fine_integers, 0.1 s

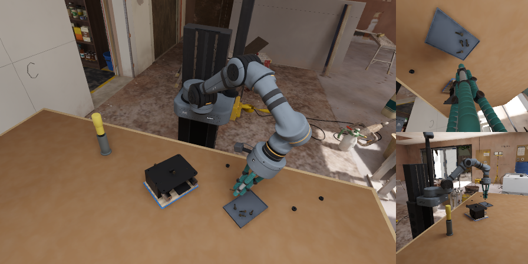R 527 292 99, 7 -29 -95, 81 58 -12, 14. Base. Camera 999 224 704, -76 -16 -63, -26 96 8
52721,29161,9916,13128,26136,-3468,1423,0,0,0

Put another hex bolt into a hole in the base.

53369,27828,10116,14692,24537,-3819,969,0,-10,0
